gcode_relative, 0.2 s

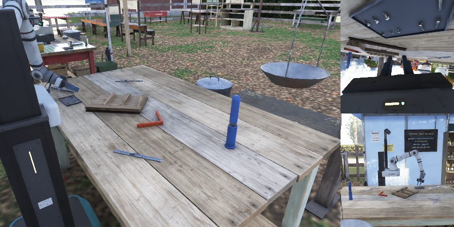R 450 -344 72, -40 -75 -52, 92 -36 -18, 25. Base. Camera -1012 9 578, 73 -53 -44, -59 -81 0

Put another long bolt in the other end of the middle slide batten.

G91 G1 X20.6 Y11.9 Z-7.5 A-3.6 B-4.0 C6.5 S25.2
